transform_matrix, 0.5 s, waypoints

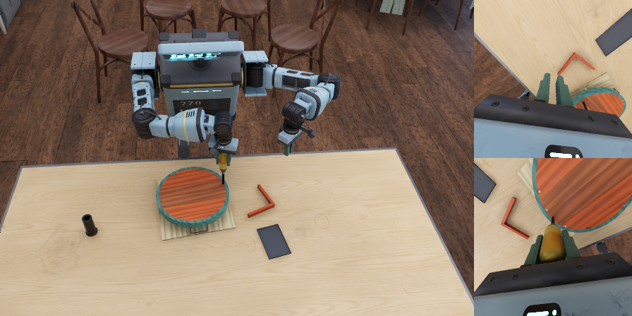R 472 72 223, 0 0 -100, -30 -95 0, 35. L 462 340 256, 0 0 -100, 71 -71 0, 13. Base. Camera 1692 -21 1495, -69 8 -71, 10 100 3
right matrix: 0.955 -0.297 -0.001 0.472 -0.297 -0.955 0.003 0.072 -0.002 -0.002 -1.000 0.223; gripper: 0.035
left matrix: 0.707 0.707 -0.001 0.462 0.707 -0.707 0.003 0.340 0.001 -0.003 -1.000 0.256; gripper: 0.013
base: 0.000 0.000 0.000

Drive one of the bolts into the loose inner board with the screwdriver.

right matrix: 0.952 -0.305 -0.003 0.472 -0.305 -0.952 0.002 0.074 -0.003 -0.001 -1.000 0.221; gripper: 0.020
